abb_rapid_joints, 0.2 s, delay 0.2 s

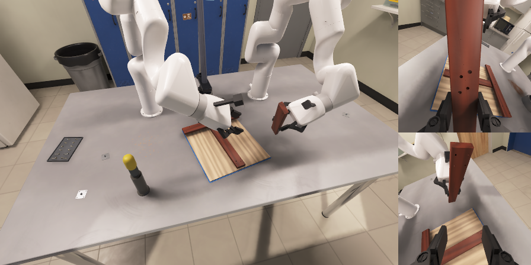R joints 40 7 -23 121 71 59 -94, 511 -17 240, 0 82 -57, 93 -21 -30, 58. L joints 10 13 -22 130 69 82 -118, 476 200 163, -2 -91 -41, -90 -16 40, 40. Camera 940 -231 658, -69 14 -71, 22 98 -2
T_ROB_R: MoveAbsJ [40.4,6.6,-22.8,121.0,70.9,58.5,-94.3], vmax, fine, tool0;
T_ROB_R: g_MoveTo 58.1;
T_ROB_L: MoveAbsJ [10.5,12.7,-22.4,130.3,68.9,81.9,-117.9], vmax, fine, tool0;
T_ROB_L: g_MoveTo 39.8;

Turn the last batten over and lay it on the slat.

T_ROB_R: MoveAbsJ [32.7,9.9,-26.1,117.4,79.3,74.9,-94.6], vmax, fine, tool0;
T_ROB_L: MoveAbsJ [8.8,25.1,-14.0,125.4,89.4,97.7,-122.4], vmax, fine, tool0;
T_ROB_L: g_MoveTo 30.3;
